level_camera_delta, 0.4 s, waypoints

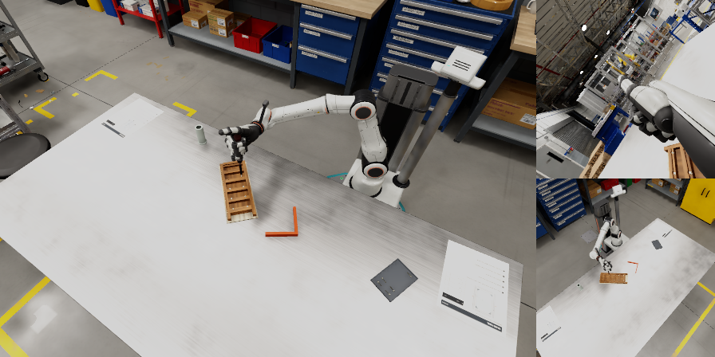R -102 821 771, 15 -7 -99, -99 -7 -15, 0, tips 91 136 113, 31 53 86, 7 51 78, -17 52 68, -40 56 88. Base. Camera 1847, 0 78 63, 100 0 0

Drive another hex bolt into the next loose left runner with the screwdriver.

R501505500501500500500t500501500i500504497m500504500r500501499l500502499 B500500500
